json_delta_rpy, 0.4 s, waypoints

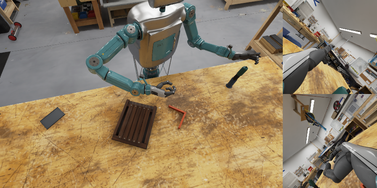R 502 -205 289, 9 99 9, 99 -10 7, 3, tips 18 34 107, 19 60 108, 6 44 74. L 626 399 216, 94 -35 6, -35 -94 -4, 0, tips 64 -96 80, 23 -81 105, 5 -84 111. Base. Camera 828 -614 961, -47 27 -84, 54 84 -3

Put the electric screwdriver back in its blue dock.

{"right": {"position": {"x": -0.3, "y": 0.0, "z": 0.0}, "grip": 0.04, "thumb": {"thumb_x": 0.0, "thumb_y": 0.1, "thumb_z": 0.0}, "index": {"index_x": 0.0, "index_y": 0.0, "index_z": -0.1}, "middle": {"middle_x": -0.8, "middle_y": 0.1, "middle_z": -0.3}}, "left": {"position": {"x": -2.4, "y": 7.1, "z": 0.0}, "rotation": {"roll": 0.0, "pitch": 0.0, "yaw": 0.1}, "thumb": {"thumb_x": 0.1, "thumb_y": -0.6, "thumb_z": 0.2}, "index": {"index_x": 0.0, "index_y": -0.1, "index_z": 0.0}, "middle": {"middle_x": 0.0, "middle_y": -0.1, "middle_z": -0.1}}, "base": {"forward": 0.0, "left": -0.1, "turn_left": 0.0}}
